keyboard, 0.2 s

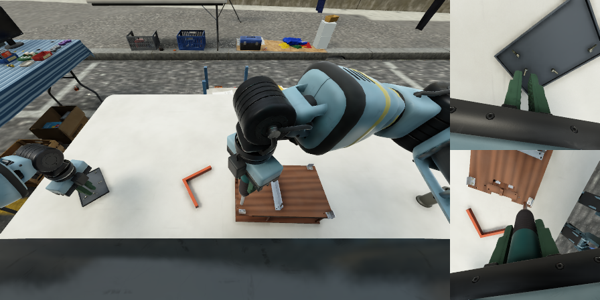R 52 348 180, 1 100 1, 51 0 -86, 33. L -514 573 260, 0 100 -1, 15 1 99, 11. Base. Camera 613, 0 78 62, 100 0 0

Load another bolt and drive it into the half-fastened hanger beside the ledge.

R> d5 r5 s3 x33
